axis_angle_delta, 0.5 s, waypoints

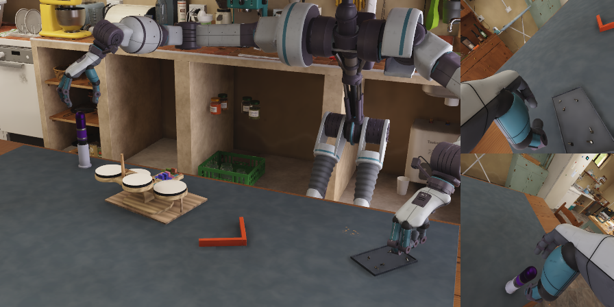R 578 -819 1018, 1 1 -100, 75 -66 0, 72, tips 22 13 153, 33 105 155, 9 105 154. L 781 362 830, 0 0 -100, -91 42 0, 16, tips 24 -31 134, 26 -80 136, 8 -54 93. Base. Camera 2017 472 1547, -84 -41 -37, -44 90 0

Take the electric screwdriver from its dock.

right position: -0.1 -0.7 0.0; rotation: -0.16 0.01 -0.99 2.9; gripper: 7.5; thumb: 0.0 -0.3 0.0; index: 0.0 0.1 0.0; middle: 0.0 0.1 0.0
left position: 0.0 0.1 0.0; gripper: 0.1; thumb: 0.1 -1.0 0.0; index: 0.1 0.8 0.0; middle: 0.0 -0.1 0.0
base: 0.0 0.0 0.0
